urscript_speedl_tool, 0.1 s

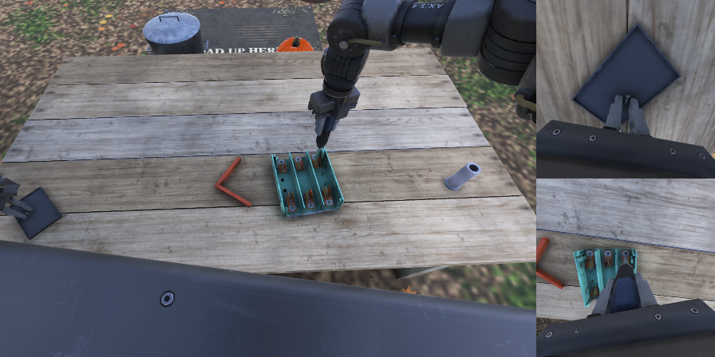R 159 512 457, 0 100 0, 92 0 39, 33. L -731 679 277, 0 100 0, -19 0 -98, 13. Base. Head 7 60. Camera 694, 0 87 50, 100 0 0

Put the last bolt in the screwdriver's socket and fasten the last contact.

speedl(in_tool([0.000, 0.000, 0.000, 0.00, 0.00, 0.00]), a=5) # right
rq_move(255) # right
speedl(in_tool([0.000, 0.000, 0.000, 0.00, 0.00, 0.00]), a=5) # left
rq_move(225) # left
set_base([0.000, 0.000, 0.00])
set_head([0.00, 0.00])
